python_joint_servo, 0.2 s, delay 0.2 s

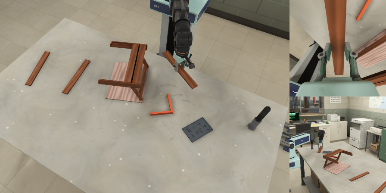R joints -30 91 56 62 1 -96 -31, 530 281 188, -9 -1 -100, 87 -49 -8, 36. Torso joints 675. Base. Camera 1374 528 1177, -48 -27 -83, -49 87 0
arm.servo_j([-0.516, 1.587, 0.056, 0.062, 0.021, -1.672, -0.539])
arm.gripper.move(0.036)
torso.move(0.675)
base.move(0.000, 0.000, 0.000)

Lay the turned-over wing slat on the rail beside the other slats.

arm.servo_j([-0.330, 1.658, 0.055, 0.061, 0.026, -1.752, -0.490])
arm.gripper.move(0.025)
